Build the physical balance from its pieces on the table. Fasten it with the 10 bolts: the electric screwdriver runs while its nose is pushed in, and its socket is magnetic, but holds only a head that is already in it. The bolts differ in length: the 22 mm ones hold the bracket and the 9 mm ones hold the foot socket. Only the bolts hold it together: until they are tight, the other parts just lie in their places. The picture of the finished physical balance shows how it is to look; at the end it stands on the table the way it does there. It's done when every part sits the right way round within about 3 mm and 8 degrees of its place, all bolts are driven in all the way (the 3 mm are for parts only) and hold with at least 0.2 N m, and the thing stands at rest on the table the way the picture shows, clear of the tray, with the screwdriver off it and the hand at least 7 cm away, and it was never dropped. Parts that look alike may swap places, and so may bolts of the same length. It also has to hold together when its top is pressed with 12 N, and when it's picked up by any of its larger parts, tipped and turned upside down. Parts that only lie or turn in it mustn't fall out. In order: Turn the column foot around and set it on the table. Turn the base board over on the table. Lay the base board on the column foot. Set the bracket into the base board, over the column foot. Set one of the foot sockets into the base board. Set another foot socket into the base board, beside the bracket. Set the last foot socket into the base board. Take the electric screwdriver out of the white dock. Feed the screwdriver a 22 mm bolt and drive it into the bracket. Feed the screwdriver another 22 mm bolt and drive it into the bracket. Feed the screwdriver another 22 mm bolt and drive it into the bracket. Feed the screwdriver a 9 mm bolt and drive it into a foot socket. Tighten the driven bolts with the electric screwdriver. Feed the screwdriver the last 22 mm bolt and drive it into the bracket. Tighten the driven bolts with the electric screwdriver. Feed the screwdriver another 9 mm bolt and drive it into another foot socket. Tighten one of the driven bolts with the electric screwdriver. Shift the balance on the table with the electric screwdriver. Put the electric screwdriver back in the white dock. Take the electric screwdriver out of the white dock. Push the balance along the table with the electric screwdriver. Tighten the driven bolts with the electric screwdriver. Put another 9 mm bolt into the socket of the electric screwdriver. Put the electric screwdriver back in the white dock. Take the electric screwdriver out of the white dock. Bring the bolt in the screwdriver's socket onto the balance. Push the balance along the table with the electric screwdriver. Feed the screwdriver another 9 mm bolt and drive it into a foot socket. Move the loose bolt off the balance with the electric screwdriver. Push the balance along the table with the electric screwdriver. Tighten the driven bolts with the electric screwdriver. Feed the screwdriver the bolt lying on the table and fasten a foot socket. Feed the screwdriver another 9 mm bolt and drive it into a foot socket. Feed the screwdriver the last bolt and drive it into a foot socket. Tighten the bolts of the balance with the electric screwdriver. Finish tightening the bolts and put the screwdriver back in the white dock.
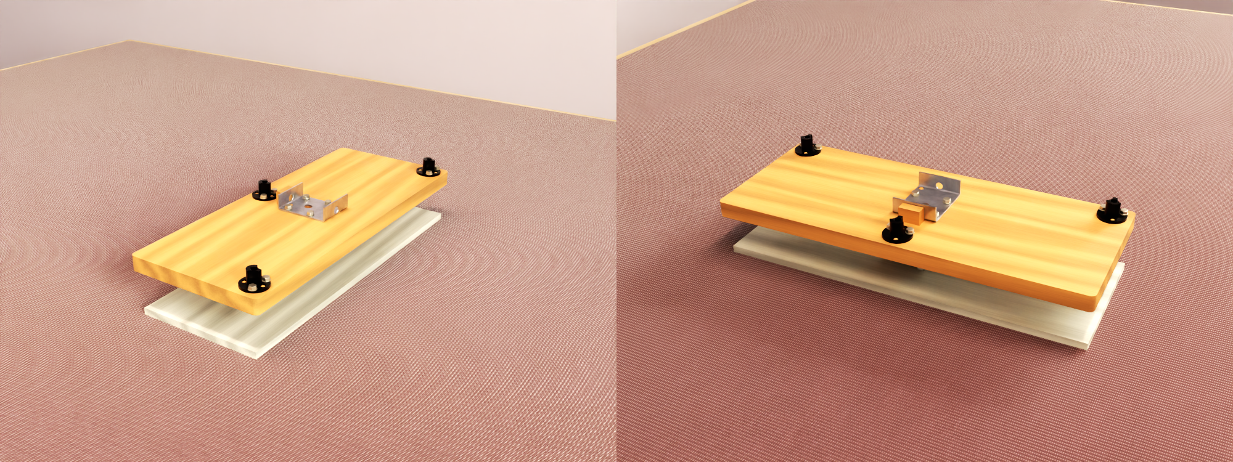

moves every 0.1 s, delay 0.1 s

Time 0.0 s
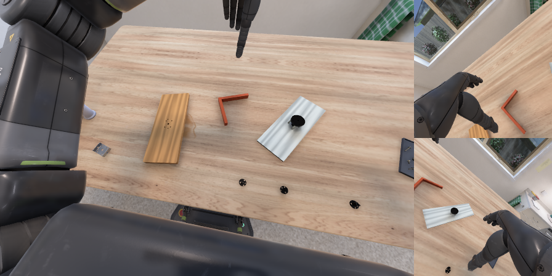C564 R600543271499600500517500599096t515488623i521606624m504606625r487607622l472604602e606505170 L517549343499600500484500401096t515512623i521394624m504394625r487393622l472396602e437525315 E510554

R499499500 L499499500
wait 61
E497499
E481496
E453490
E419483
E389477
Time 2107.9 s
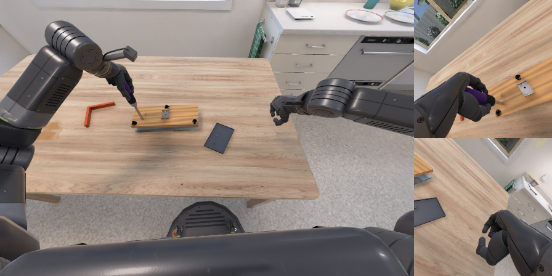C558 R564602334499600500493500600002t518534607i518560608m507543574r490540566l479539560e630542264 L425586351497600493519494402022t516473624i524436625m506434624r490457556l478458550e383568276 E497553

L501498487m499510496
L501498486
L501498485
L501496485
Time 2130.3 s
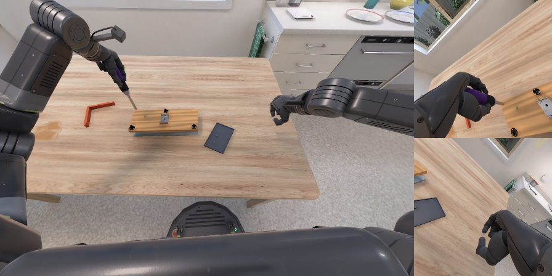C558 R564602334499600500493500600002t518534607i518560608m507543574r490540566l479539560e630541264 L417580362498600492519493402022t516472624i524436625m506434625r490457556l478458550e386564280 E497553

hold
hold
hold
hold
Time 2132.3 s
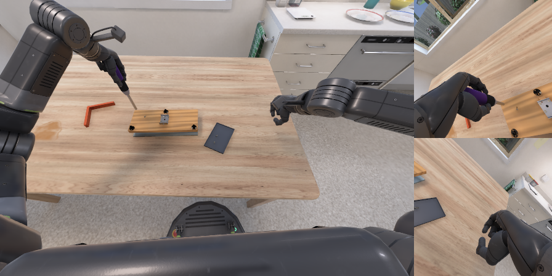C558 R564602334499600500493500600002t518534607i518560608m507543574r490540566l479539560e630541264 L417580362498600492519493402022t516472624i524436625m506434625r490457556l478458550e386564280 E497553

L506500494
L509501491
L511501489
L514502488
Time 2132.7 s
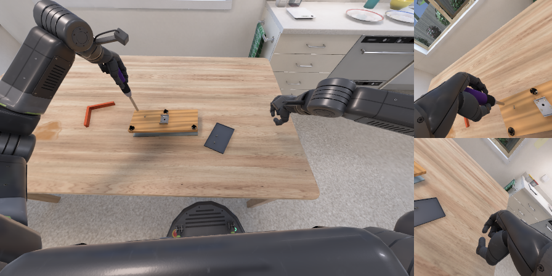C558 R564602334499600500493500600002t518534607i518560608m507543574r490540566l479539560e630541264 L420581360497600492519493402022t516472624i524436625m506434625r490457556l478458550e386564280 E497553

L515502488
L514502488
L512503490
L507503493
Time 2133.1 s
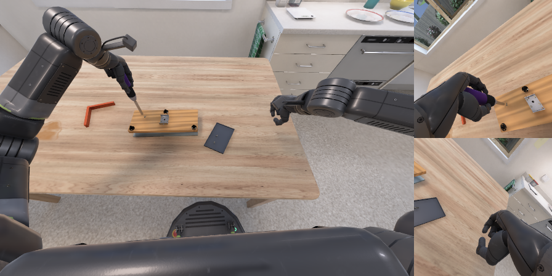C558 R564602334499600500493500600002t518534607i518560608m507543574r490540566l479539560e630541264 L426582355497600493519493402022t516472624i524436625m506434625r490457556l478458550e386566279 E497553

L504504496
L501503498
L500502499
L499501499
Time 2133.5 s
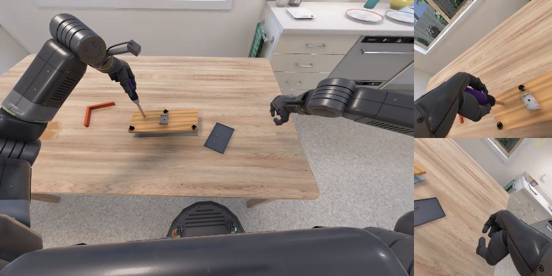C558 R564602334499600500493500600002t518534607i518560608m507543574r490540566l479539560e630541264 L427585354498600492519493402022t516472624i524436625m506434625r490457556l478458550e386568279 E497553

L499501499
hold
hold
hold
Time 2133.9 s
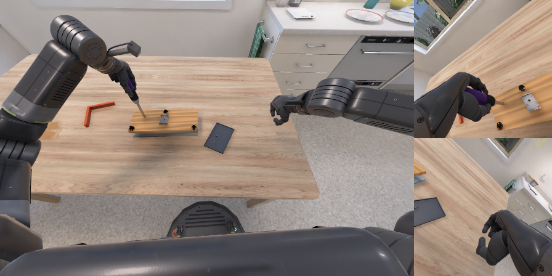C558 R564602334499600500493500600002t518534607i518560608m507543574r490540566l479539560e630542264 L427585354498600493519493402022t516472624i524436625m506434625r490457556l478458550e386568279 E497553

hold
Lt501479493
hold
L500500497
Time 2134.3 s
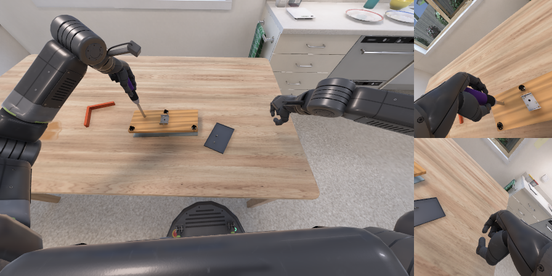C558 R564602334499600500493500600002t518534607i518560608m507543574r490540566l479539560e630542264 L427585355498600492519493402022t516473624i524436625m506434625r490457556l478458550e386568279 E497553

L499500496
L498500495
L498500494
L499500493
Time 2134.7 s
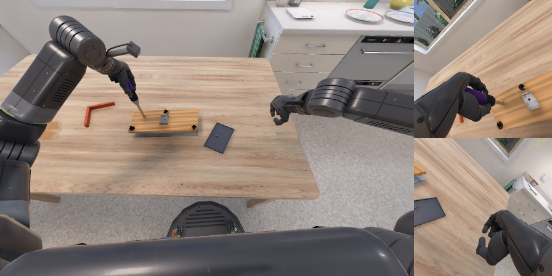C558 R564602334499600500493500600002t518534607i518560608m507543574r490540566l479539560e630542264 L427585353498600493519493402022t516472624i524436625m506434625r490457556l478458550e385568278 E497553

L499500492
L499499491
L499499490
L500500490
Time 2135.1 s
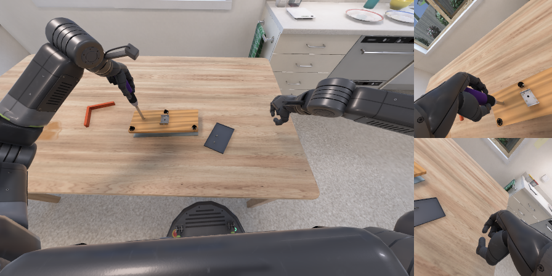C558 R564602334499600500493500600002t518534607i518560608m507543574r490540566l479539560e630542264 L427585351497600493519493402022t516472624i524436625m506434625r490457556l478458550e384568277 E497553

L500500490
L500500489
L500500489
L500500489
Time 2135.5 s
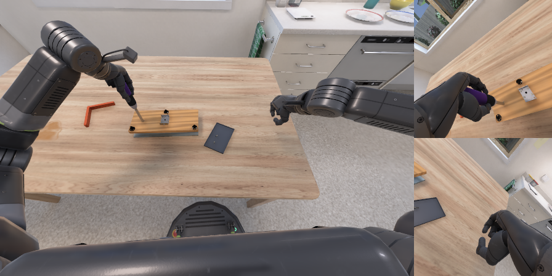C558 R564602334499600500493500600002t518534607i518560608m507543574r490540566l479539560e630542264 L427585347497600493519494402022t516472624i524436625m506434625r490457556l478458550e383568275 E497553

L499500490
L499500490
L499500490
L500500489
